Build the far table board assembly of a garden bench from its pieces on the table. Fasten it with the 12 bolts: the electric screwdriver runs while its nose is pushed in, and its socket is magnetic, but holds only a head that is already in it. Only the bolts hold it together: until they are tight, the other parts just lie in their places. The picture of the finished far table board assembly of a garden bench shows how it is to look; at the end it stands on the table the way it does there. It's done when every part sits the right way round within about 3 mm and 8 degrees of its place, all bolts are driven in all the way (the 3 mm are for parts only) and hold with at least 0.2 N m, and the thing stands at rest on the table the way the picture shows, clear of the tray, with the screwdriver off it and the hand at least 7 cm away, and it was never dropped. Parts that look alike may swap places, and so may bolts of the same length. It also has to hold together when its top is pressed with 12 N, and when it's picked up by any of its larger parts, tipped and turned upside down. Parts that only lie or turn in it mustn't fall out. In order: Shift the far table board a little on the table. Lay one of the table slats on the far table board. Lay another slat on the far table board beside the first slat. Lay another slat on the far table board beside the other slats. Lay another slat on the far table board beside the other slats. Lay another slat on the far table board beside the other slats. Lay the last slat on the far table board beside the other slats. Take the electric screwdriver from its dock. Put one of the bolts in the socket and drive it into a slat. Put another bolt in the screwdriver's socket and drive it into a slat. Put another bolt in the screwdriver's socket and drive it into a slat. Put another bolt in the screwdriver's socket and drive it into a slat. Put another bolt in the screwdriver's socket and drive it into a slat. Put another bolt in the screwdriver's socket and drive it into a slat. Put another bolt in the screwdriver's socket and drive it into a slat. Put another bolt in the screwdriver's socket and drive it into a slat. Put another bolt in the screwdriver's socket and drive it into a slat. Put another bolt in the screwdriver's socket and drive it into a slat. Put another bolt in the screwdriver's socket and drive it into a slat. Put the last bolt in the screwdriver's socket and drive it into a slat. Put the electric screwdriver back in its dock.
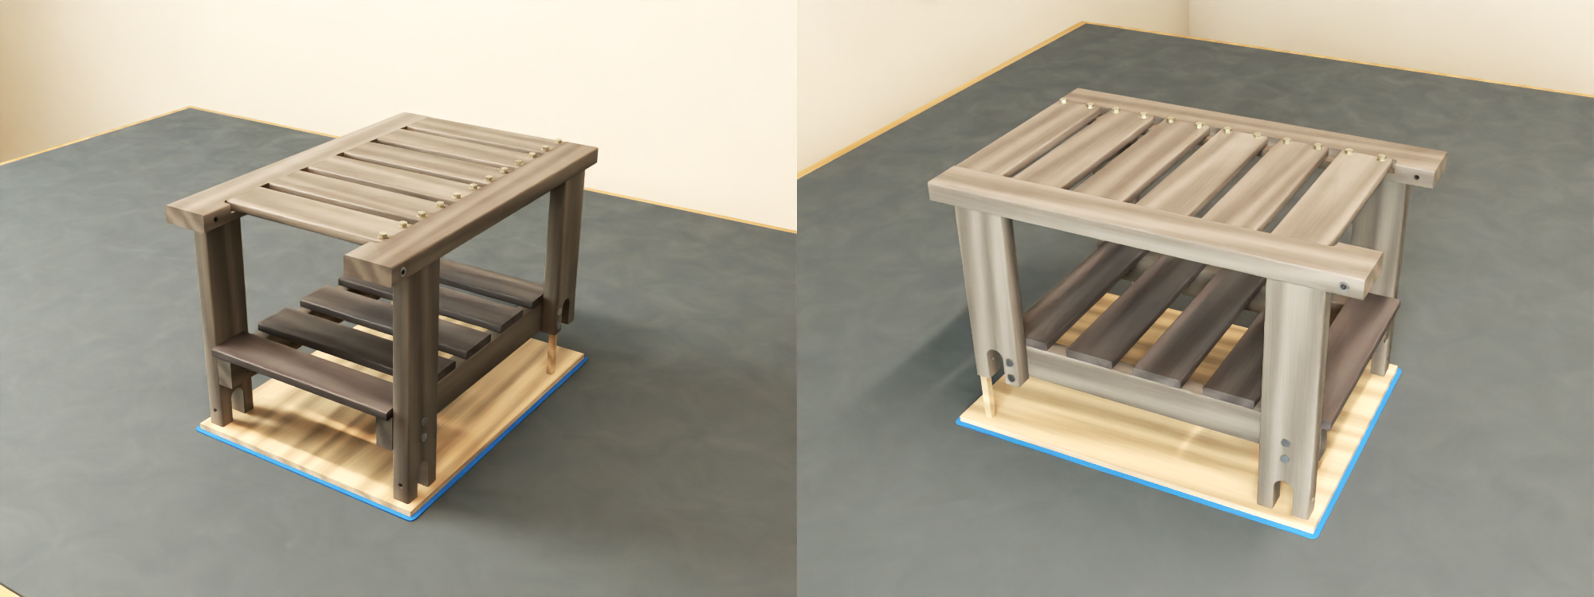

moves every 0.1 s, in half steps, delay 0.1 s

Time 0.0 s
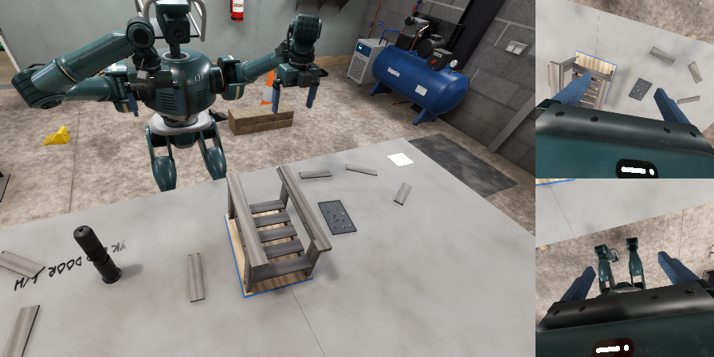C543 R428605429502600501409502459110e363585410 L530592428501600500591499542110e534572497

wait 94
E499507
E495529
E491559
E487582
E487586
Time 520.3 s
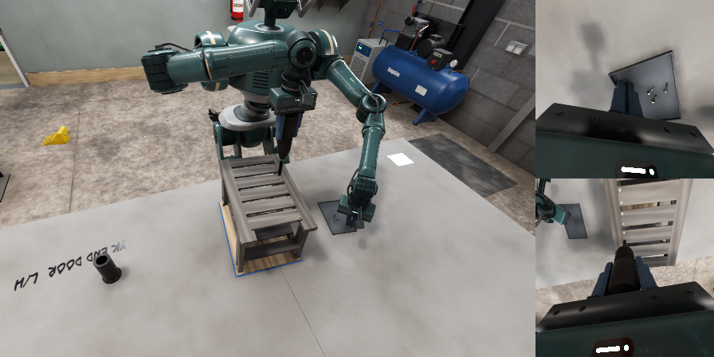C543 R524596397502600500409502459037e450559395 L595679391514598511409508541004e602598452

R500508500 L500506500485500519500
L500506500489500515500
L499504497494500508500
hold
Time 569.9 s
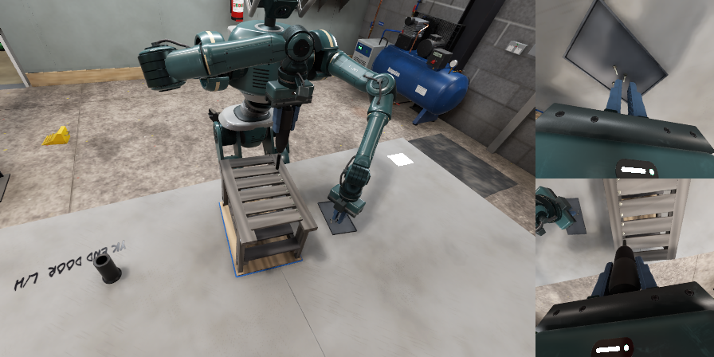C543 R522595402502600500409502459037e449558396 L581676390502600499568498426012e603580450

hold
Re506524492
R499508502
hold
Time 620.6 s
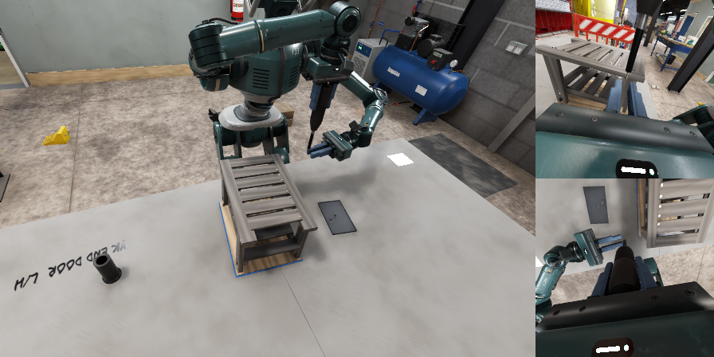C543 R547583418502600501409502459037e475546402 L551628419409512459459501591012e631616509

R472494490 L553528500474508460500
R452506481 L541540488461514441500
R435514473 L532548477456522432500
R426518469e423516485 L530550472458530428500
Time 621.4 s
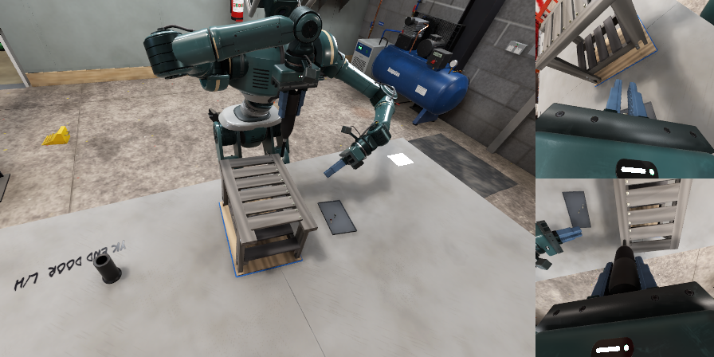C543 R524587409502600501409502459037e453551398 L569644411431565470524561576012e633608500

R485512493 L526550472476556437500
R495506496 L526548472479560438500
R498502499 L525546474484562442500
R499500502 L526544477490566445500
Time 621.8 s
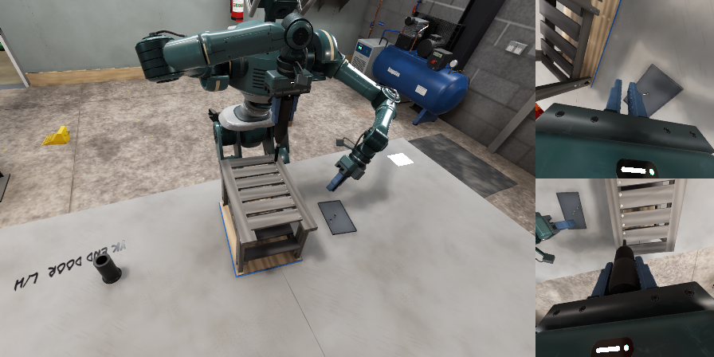C543 R521590407502600501409502459037e448554397 L574654404457588481578547541012e630605486

L526544477496568446500
L527544475501570448500
L527548473506566457500
L527552475507558464500
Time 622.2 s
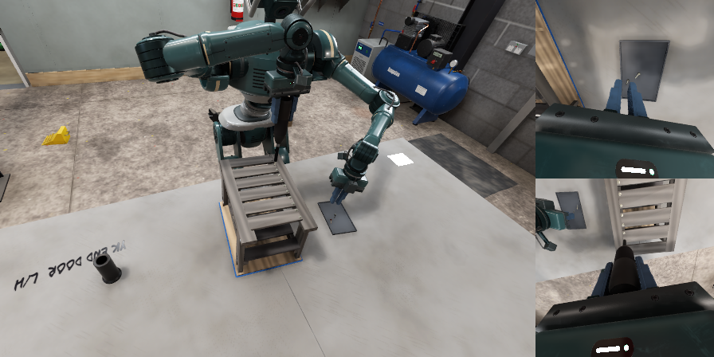C543 R521590407502600501409502459037e448554397 L578663398488599495599512492012e621602471

R502498501 L518554480506538476500
L508550486502514490500
L505534494
L501514498
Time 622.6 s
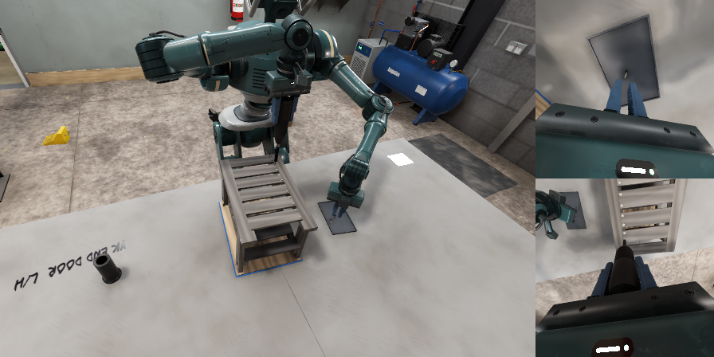C543 R521591407502600501409502459037e448554397 L581675394502600500595498470012e613603462

L500506500
L500504500500500500500
L500502500
hold
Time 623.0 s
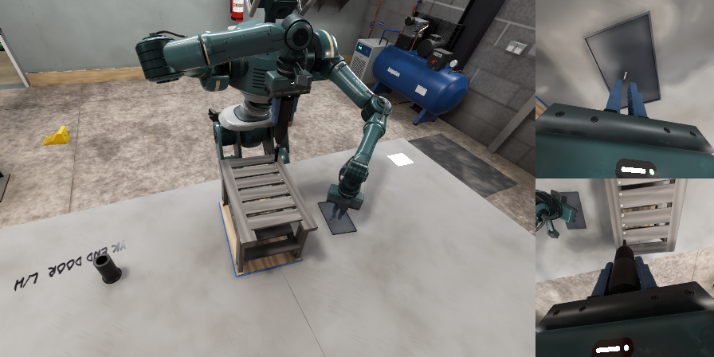C543 R521591407502600501409502459037e448554397 L582676394502600500595498470012e612604462

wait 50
R499498502
R495502506
R494504508
R498504505
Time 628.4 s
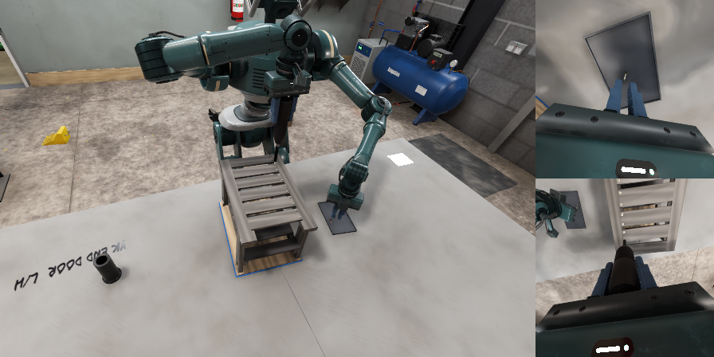C543 R520591408502600501409502459037e448554397 L581676394502600500595498470012e612604462

R499502502
R500502500
R500502500
R500504500
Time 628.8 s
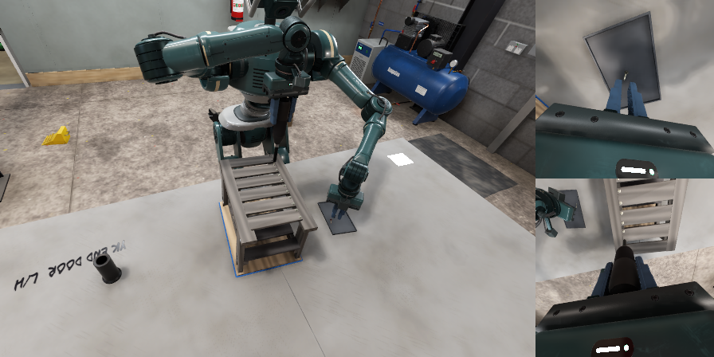C543 R520592409502600501409502459037e447554397 L581676394502600500595498470012e612604462

hold
hold
hold
hold
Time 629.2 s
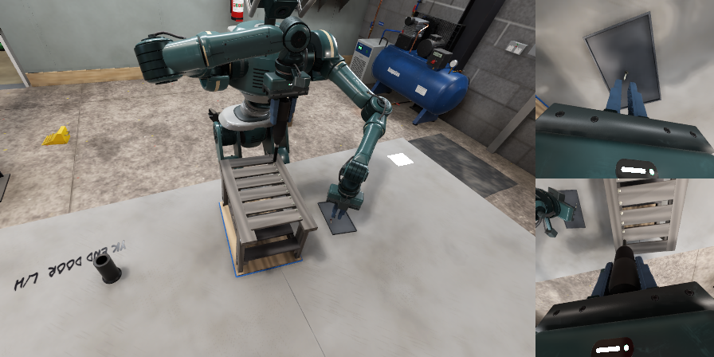C543 R520592409502600501409502459037e447555397 L581676394502600500595498470012e612604462

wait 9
R501502498
R501498498
R503496499
R502496501
hold
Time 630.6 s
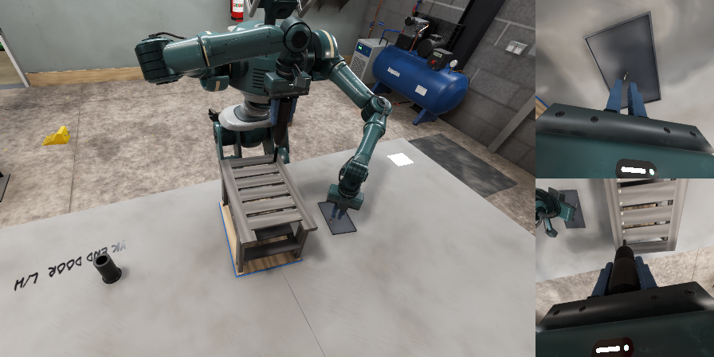C543 R520592408501600501409502459037e448554397 L581676394502600500595498470012e612605462

hold
R498500499
R498502499
R500502500
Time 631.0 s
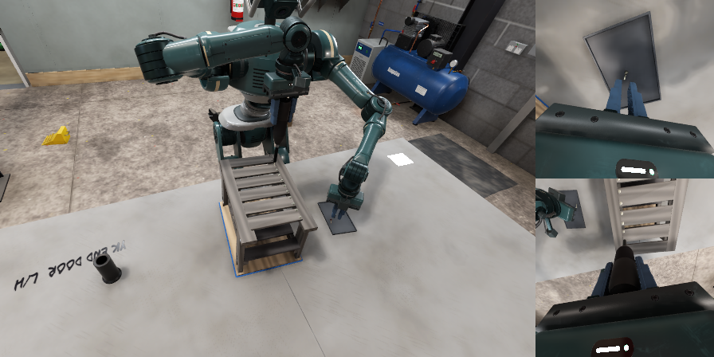C543 R520592408502600501409502459037e447555397 L581676394502600500595498470012e612604462

R500500500
hold
R500498500
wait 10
R500500500
R500504500
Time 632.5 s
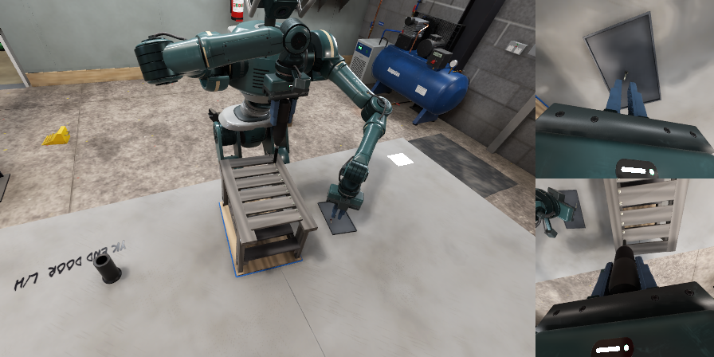C543 R520593408502600501409502459037e447555397 L581676394502600500595498470012e612604462

R500508500
R500508500
R500508500
R500510500
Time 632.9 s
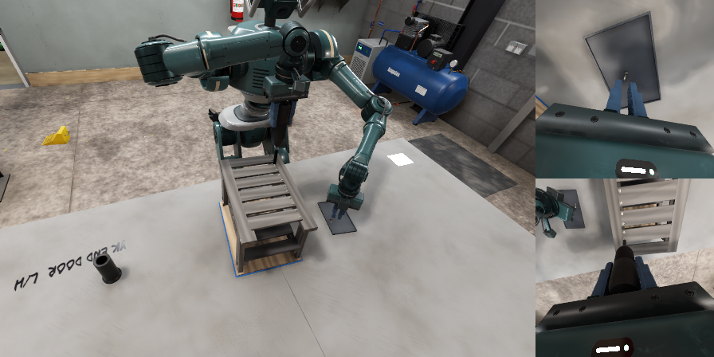C543 R520594408502600501409502459037e447556397 L581676394502600500595498470012e612604462

hold
hold
hold
hold
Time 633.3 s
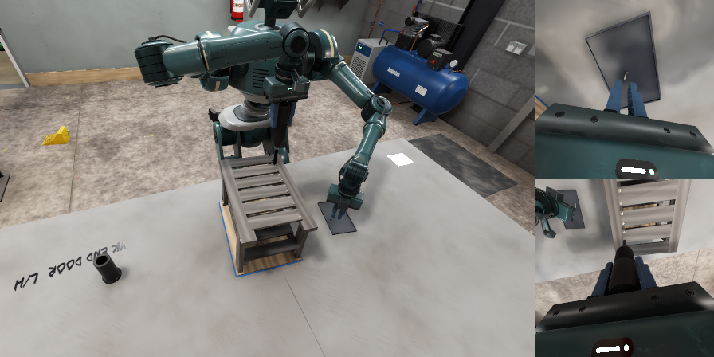C543 R520595408502600501409502459037e447556397 L581676394502600500595498470012e612604462

hold
R500506500e507528490
R500508500
hold
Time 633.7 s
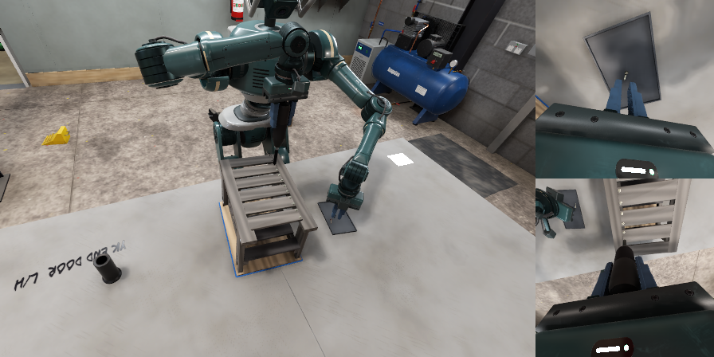C543 R520595409502600501409502459037e448558396 L581676394502600500595498470012e612604462

hold
hold
hold
R500508500
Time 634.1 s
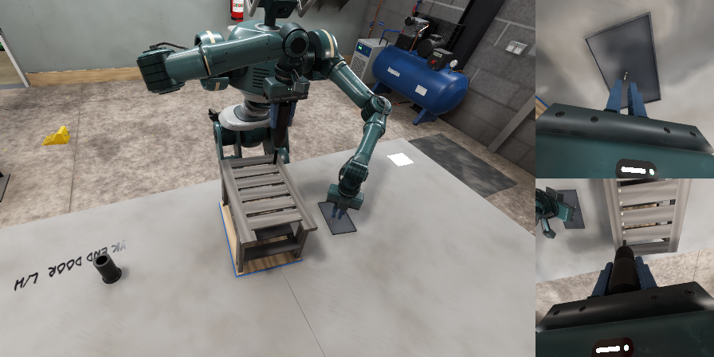C543 R520595408502600501409502459037e448559395 L581676394502600500595498470012e612604462

hold
hold
hold
R500508500
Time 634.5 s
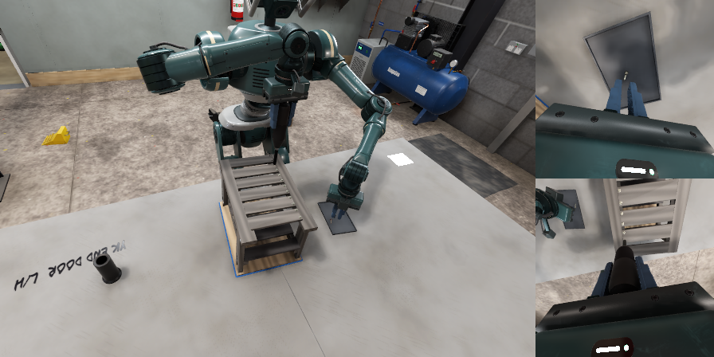C543 R520595408502600501409502459037e448559395 L581676394502600500595498470012e612604462

hold
hold
hold
hold
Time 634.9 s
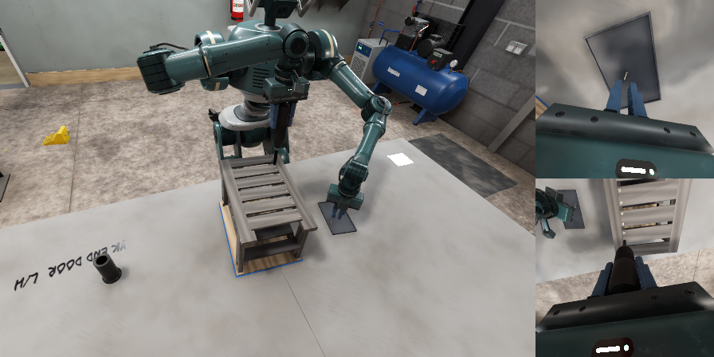C543 R520595408502600501409502459037e448559395 L581676394502600500595498470012e612604462

R501508498
hold
hold
R500508500
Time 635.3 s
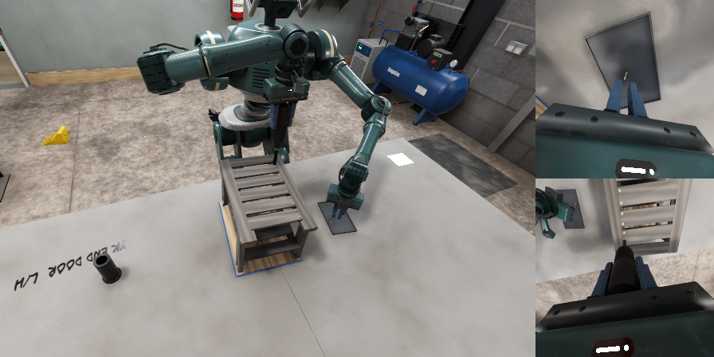C543 R520595408502600501409502459037e448560395 L581676394502600500595498470012e612604462

hold
hold
hold
hold
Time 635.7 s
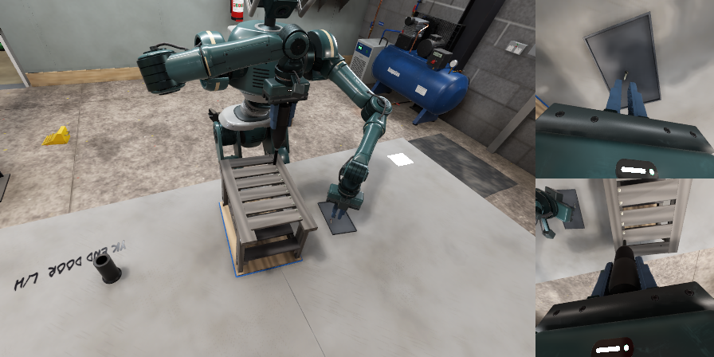C543 R520596408502600501409502459037e448560395 L581676394502600500595498470012e612604462

R500508500
hold
hold
hold
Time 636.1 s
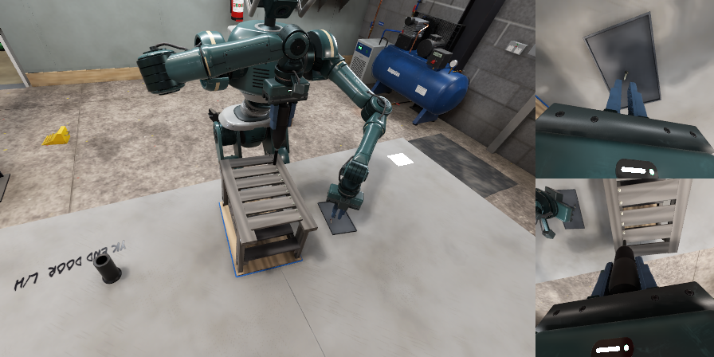C543 R520596408502600501409502459037e448560395 L581676394502600500595498470012e612604462

R500508500
hold
hold
hold
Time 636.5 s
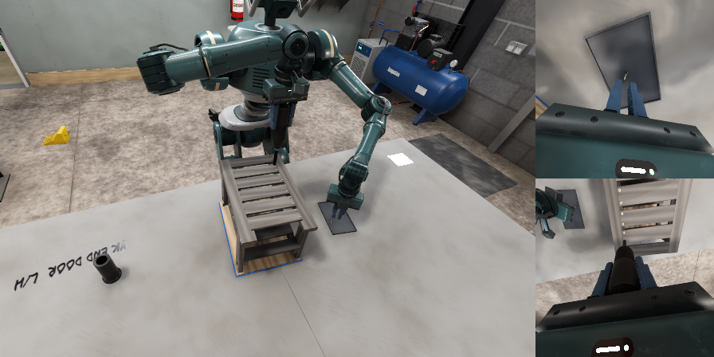C543 R520596408502600501409502459037e448560395 L581676394502600500595498470012e612604462

R500508500
hold
L500502500
L500510504500502500500
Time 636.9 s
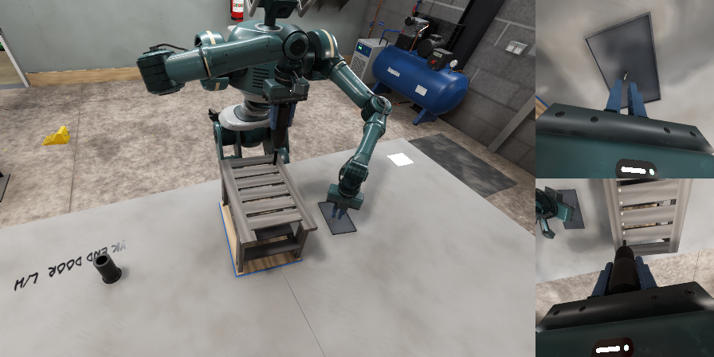C543 R520596408502600501409502459037e448560395 L581676394502600500595498470012e612604462

R501508498 L500518509500506500500
L501518507
R500508500 L498514504
L499510502
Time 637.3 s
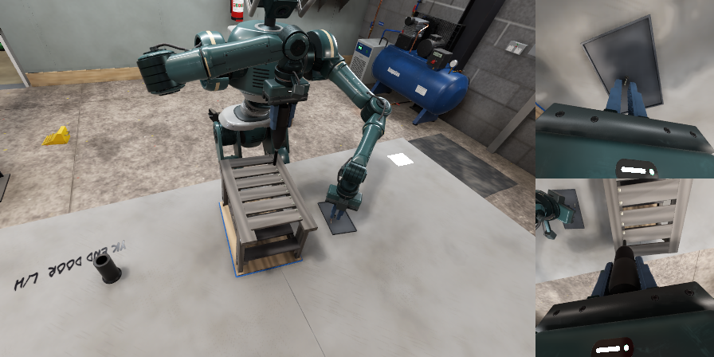C543 R520596408502600501409502459037e448560395 L581679395502600499594498467012e612606463

hold
hold
L500500500500500500495
R500508500
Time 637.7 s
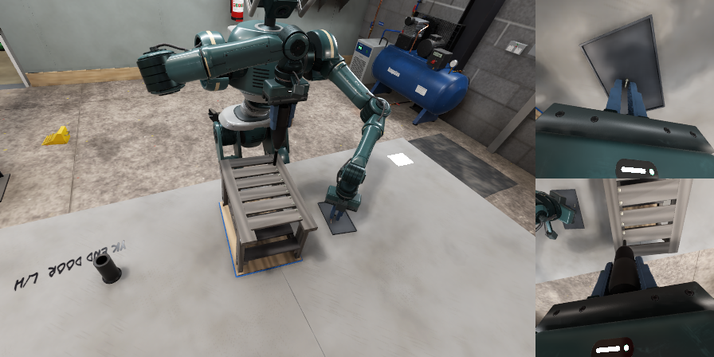C543 R520596408502600501409502459037e448560395 L581680395502600499595498467012e612606463

hold
hold
hold
L501500503
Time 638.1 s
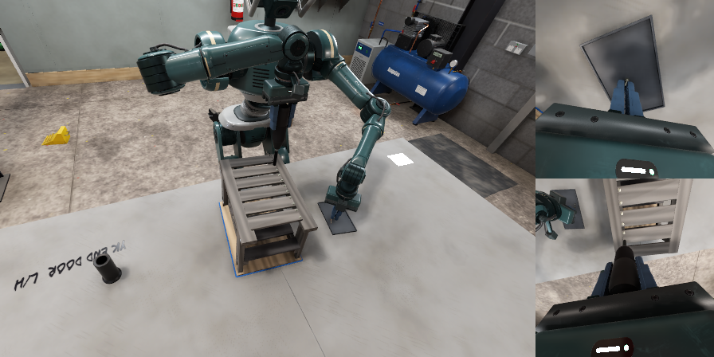C543 R520596408502600501409502459037e448560395 L581680395502600499594498467004e612606463

L502502505
hold
L500504500
L500504500502500501495
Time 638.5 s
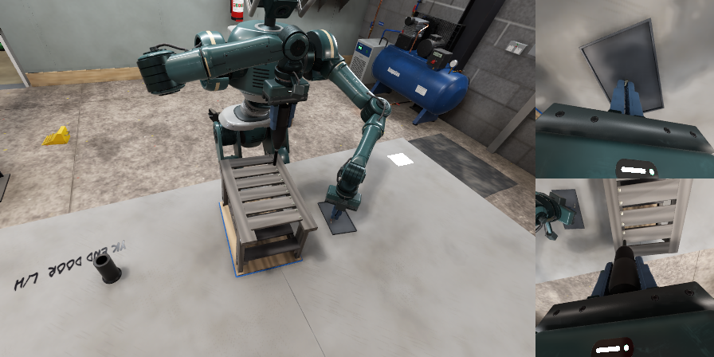C543 R520596408502600501409502459037e448560395 L582680396502600499595498467004e613606463

hold
L500504500500500500500
hold
hold
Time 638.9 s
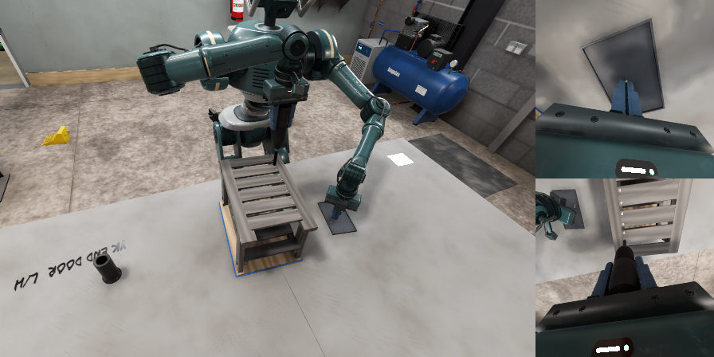C543 R520596408502600501409502459037e448560395 L581680396501600500595499467002e613606463

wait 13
R501506498 L500502500
R501500498e497492503 L502494501
R500492500e495482506 L501480503
R498484499e494476508 L498458504
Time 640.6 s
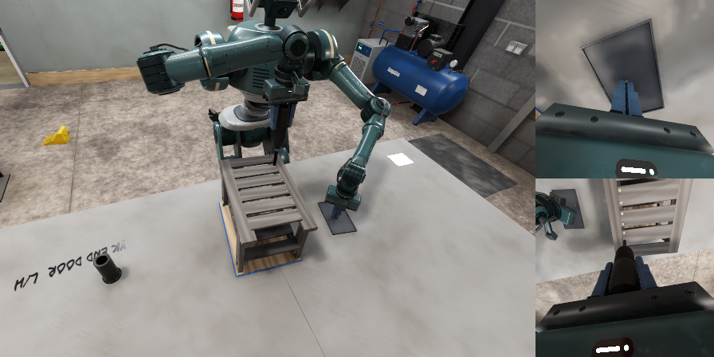C543 R520596408502600501409502459037e448559395 L582680396502600500595498467002e613606463

R500478500 L494444508498490505500
R502472501 L486438518493466521500
R515474507 L479438523493444536500
R536474512 L478444525495432546500
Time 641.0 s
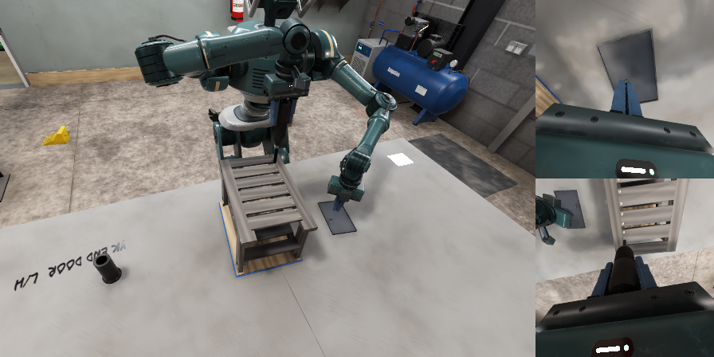C543 R520592408502600501409502459037e448555397 L580669398495600497598504479002e619602467

R556472516e557472506 L475446526499426552500
R572474521 L473448527504428554500
R579474524e577468515 L470446528510430557500
R576474525e570458525 L470446528517434560500
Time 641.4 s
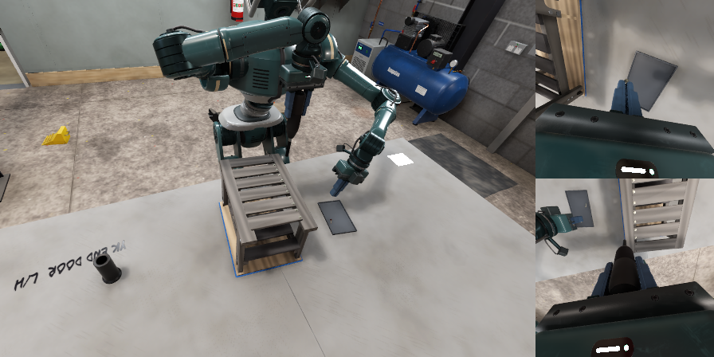C543 R532587412501600501409501459037e460550398 L576656404463592483586540531002e628604483

R568476524 L472444529522438563500e523504565
R554484517 L471444531526444564500
R534492511 L470444528530448566500
R515498505 L471444526535452568500
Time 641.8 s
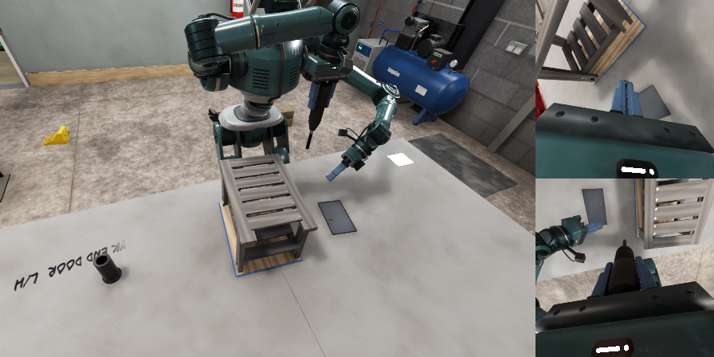C543 R547582417501600501409501459037e474544403 L571645412435571471536561570002e634605498

L471444526539460570500
R498502499 L467444525541466571500
L461446520542472572500
L450452513544478572500
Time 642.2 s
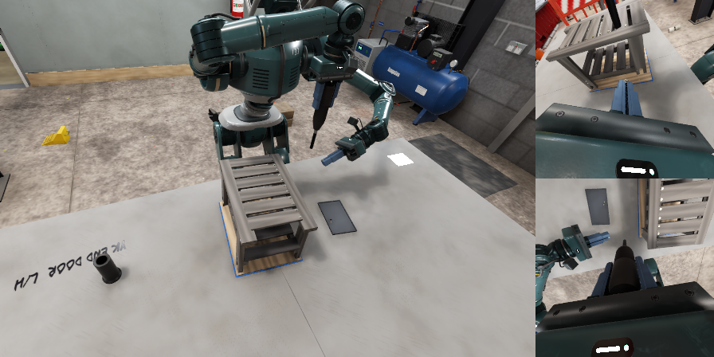C543 R549582417502600501409502459037e476544403 L564634418416540463481541589002e635608509

L445466501540486562500
L444484488525494537500
L455496484510498517500
L476502489
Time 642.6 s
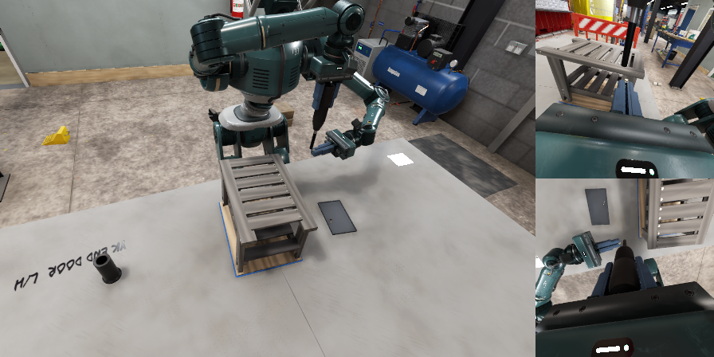C543 R549583417502600501409502459037e476544403 L551627420409513460460502592002e632615509

hold
L498502499
hold
hold
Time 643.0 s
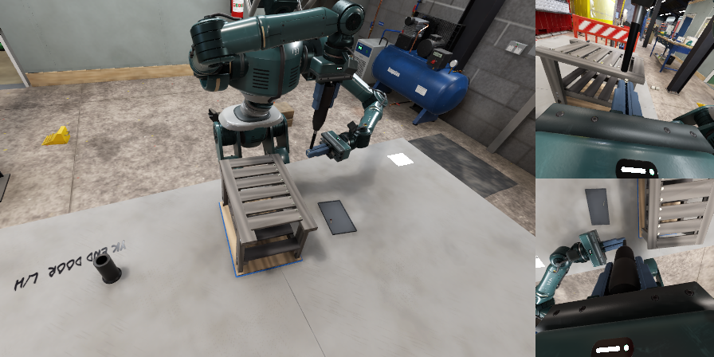C543 R549583417502600501409502459037e476544403 L548627418409511460459500591002e630617507

hold
L499500502
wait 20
R499498502
R498504504e496494500
R495510506
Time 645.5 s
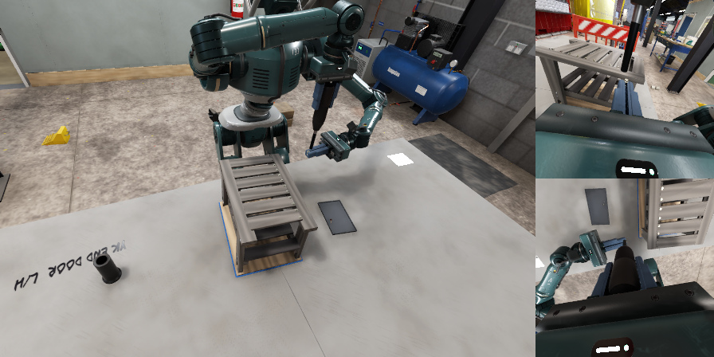C543 R549583417502600501409502459037e476544403 L548627418409511460460500591002e630617507

R494514508
R497514507
R498512504 L500498500
R499508502
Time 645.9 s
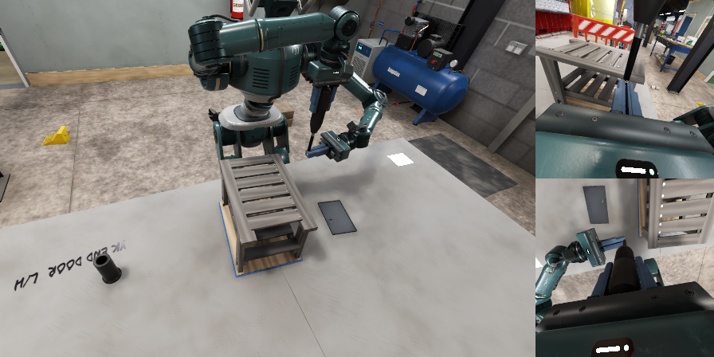C543 R548586419502600501409502459037e475544402 L548627418409511460460500591002e630617507

R500506500
R500508500
R500508500
R498508499
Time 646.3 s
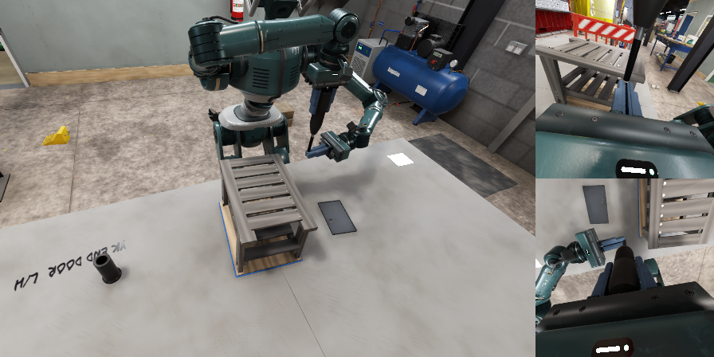C543 R548587419502600501409502459037e475545402 L548628418409512460460500591002e630617507

hold
hold
hold
hold
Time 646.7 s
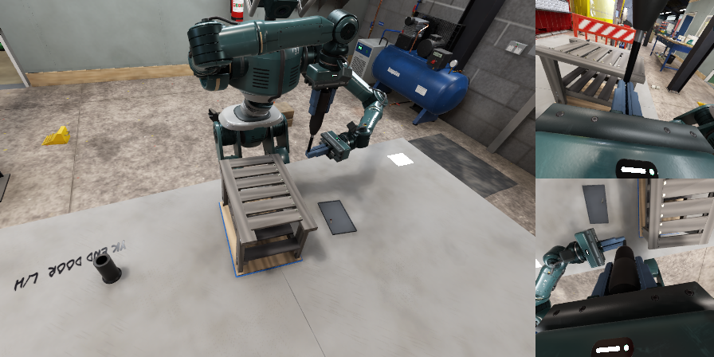C543 R547588419502600501409502459037e475545402 L548628418409511460460500591002e630617507

R500502500
R499498502
hold
R502500501
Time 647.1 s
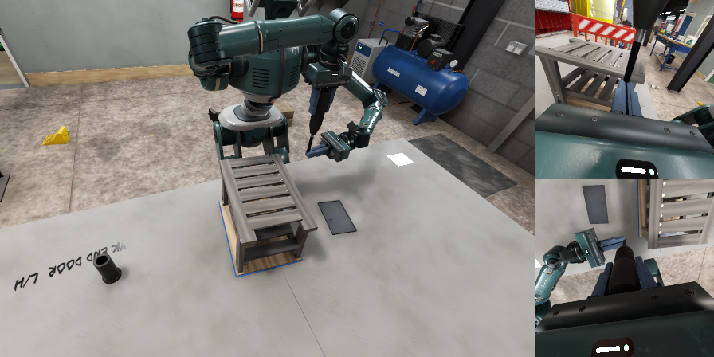C543 R547587419502600501409502459037e475545402 L548627418409511460460500592001e630617507

hold
hold
hold
hold
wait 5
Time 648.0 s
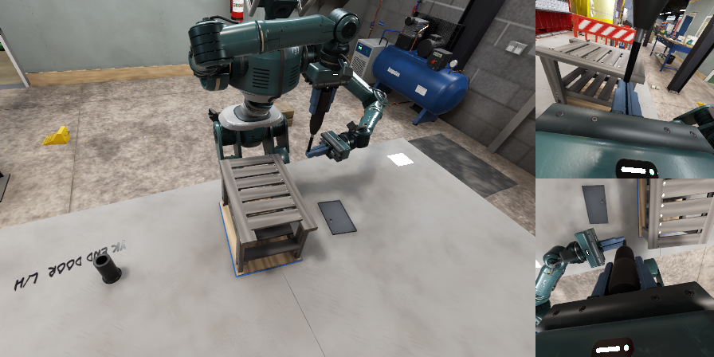C543 R548587419501600501409501459037e475545402 L548628418409511460460500591001e630617507

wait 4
R500498500
R500496500 L500498500500500500514
L500500500500500500511
R499498502
hold
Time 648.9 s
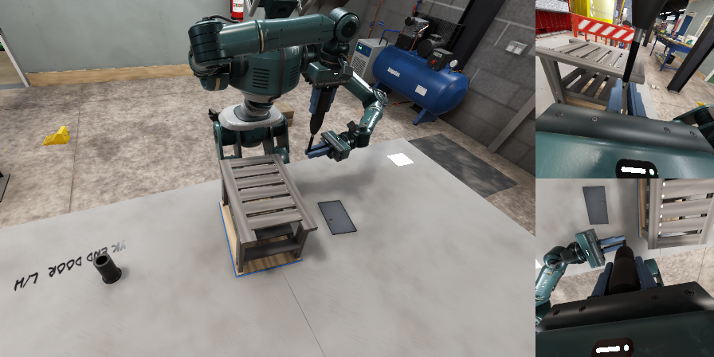C543 R548587419501600500409502459037e475545402 L548627418409511460460501591013e630617507

hold
hold
R500494500
R500490500
R499486502 L502500501
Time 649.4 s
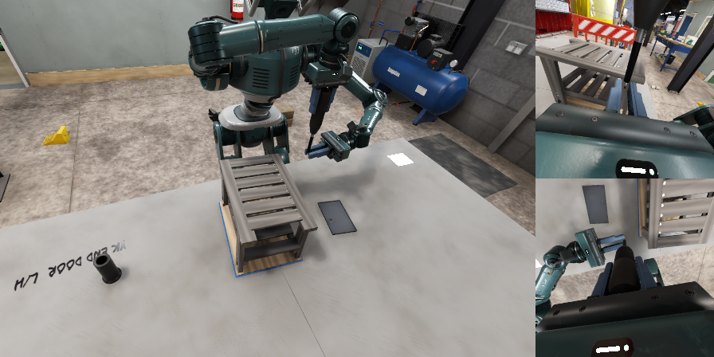C543 R548587419502600501409502459037e475545402 L548627418409511460460500591012e630617507

R499480502 L509498504
R498476499 L523500508
R494478499 L542506510496500494500
R486486498 L554516507490502483500e515478520
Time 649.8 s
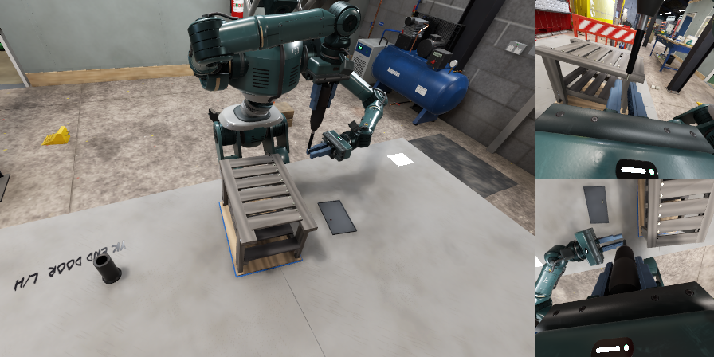C543 R547583419502600501409502459037e475544403 L551627419409511460459500591012e631616509

R468496494 L548534495478508462500
R446506489 L539546480465514441500
R429512483e428510485 L529550469460522432500
R420516482 L525550468463526431500
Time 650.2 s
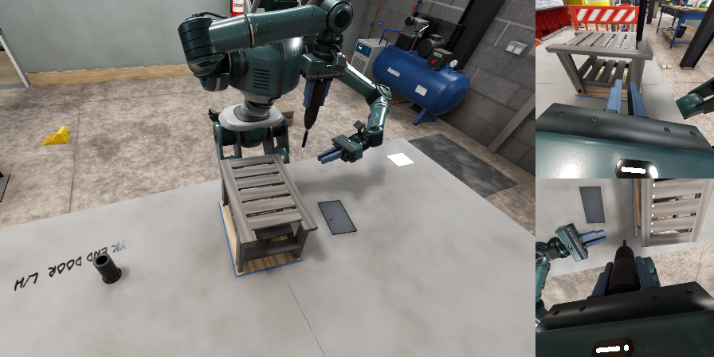C543 R540583417502600501409502459037e468544401 L562634418413530461468526591012e633611509

R420518482 L523550469465532432500
R428518485 L523552469467538431500
R448518490e445514500 L519552467471542432500
R469518495 L518550464476546437500
